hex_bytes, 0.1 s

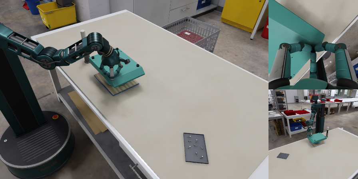R -114 681 859, 0 100 0, -78 0 -62, 11, tips 0 -14 135, 12 7 135, -12 7 135. Base. Camera 813, 0 67 74, 100 -1 0

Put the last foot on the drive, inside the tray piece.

7FF803811800800800FFF800800800800800800800800800800800800
